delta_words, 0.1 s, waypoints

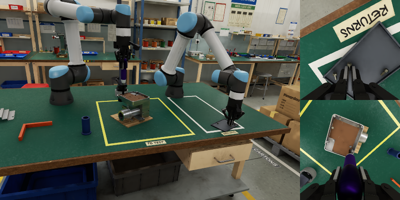R -130 229 1106, 3 100 -1, -45 1 -89, 34. L 509 515 1059, 0 100 0, -99 0 11, 5. Camera 544, 2 36 93, 100 -7 0

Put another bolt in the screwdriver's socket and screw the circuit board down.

R down 2 close 10 L near 2 cw 1 open 2
